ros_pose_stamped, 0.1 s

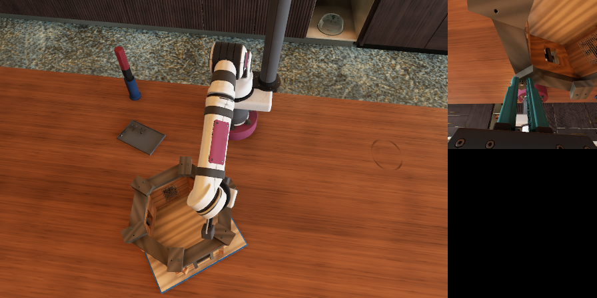R 370 10 195, -48 9 -87, -19 -98 1, 12. Camera 707 46 936, -53 -6 -85, -12 99 0
pose: {position: {x: 0.3704, y: 0.0104, z: 0.1947}, orientation: {x: -0.962, y: 0.095, z: 0.254, w: 0.020}}
gripper: {position: 0.0120}

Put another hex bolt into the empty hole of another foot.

pose: {position: {x: 0.3683, y: 0.0068, z: 0.2100}, orientation: {x: -0.965, y: 0.098, z: 0.242, w: 0.019}}
